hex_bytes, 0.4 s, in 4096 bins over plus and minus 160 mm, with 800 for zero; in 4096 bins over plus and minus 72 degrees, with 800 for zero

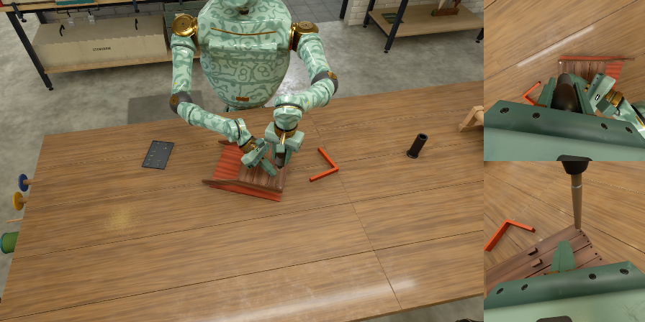R 114 973 761, 65 64 -41, -53 0 -85, 0. L 129 832 714, 0 100 0, -89 0 46, 34. Base. Camera 1068, 0 77 64, 100 0 0

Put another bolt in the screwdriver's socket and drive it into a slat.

7DB7FF812800800800FFF83480E85E800800800FFF800800800
